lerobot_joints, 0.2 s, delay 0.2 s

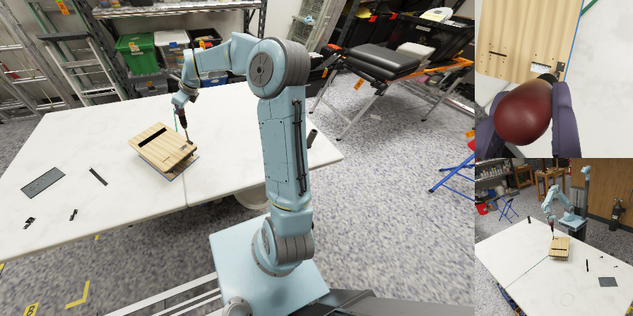R joints 11 31 33 85 -8 56 120, 632 181 292, 23 45 -86, 84 -54 -5, 34. Torso joints 452. Base. Camera 11 159 674, 59 -21 -78, -34 -94 0
{"j1.pos": 11.2, "j2.pos": 30.7, "j3.pos": 33.3, "j4.pos": 84.7, "j5.pos": -7.6, "j6.pos": 56.0, "j7.pos": 120.0, "grip.pos": 47, "t1.pos": 452.5, "forward.pos": 0.0, "left.pos": 0.0, "turn_left.pos": 0.0}

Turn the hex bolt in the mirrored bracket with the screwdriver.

{"j1.pos": 11.4, "j2.pos": 30.8, "j3.pos": 33.4, "j4.pos": 84.5, "j5.pos": -7.6, "j6.pos": 56.8, "j7.pos": 119.9, "grip.pos": 36, "t1.pos": 452.6, "forward.pos": 0.0, "left.pos": 0.0, "turn_left.pos": 0.0}
